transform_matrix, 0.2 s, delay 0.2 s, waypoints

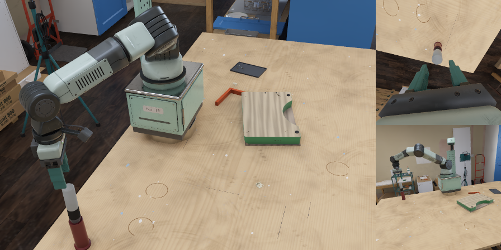R -41 -605 1032, 0 0 -100, 44 -90 0, 52. Camera 557 -1236 1749, -30 76 -58, 94 34 -5
matrix: 0.900 0.436 -0.001 -0.041 0.436 -0.900 -0.002 -0.605 -0.001 0.001 -1.000 1.032; gripper: 0.052

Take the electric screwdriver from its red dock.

matrix: 0.900 0.436 -0.001 -0.041 0.436 -0.900 -0.002 -0.605 -0.001 0.001 -1.000 1.028; gripper: 0.055
